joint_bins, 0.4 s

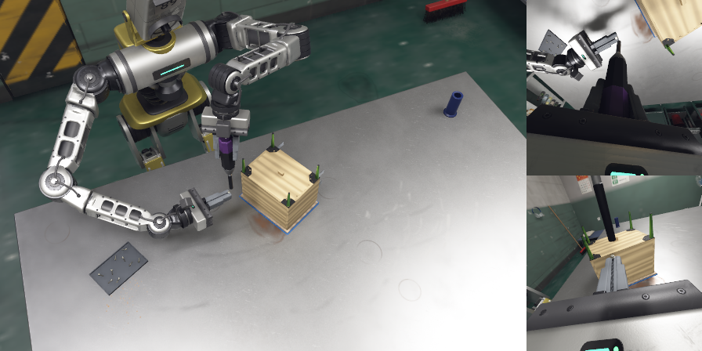R joints 64 45 -86 89 -10 45 -106, 457 -26 934, -1 100 -9, 100 1 0, 2. L joints 113 15 -82 84 102 -90 33, 467 -15 1136, 24 -19 -95, 62 79 0, 34. Torso joints 378. Base. Camera 1176 -326 2148, -49 29 -82, 52 85 -1

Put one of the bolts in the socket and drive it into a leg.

128 124 128 128 127 125 129 0 128 128 128 128 128 128 128 55 128 128 128 128
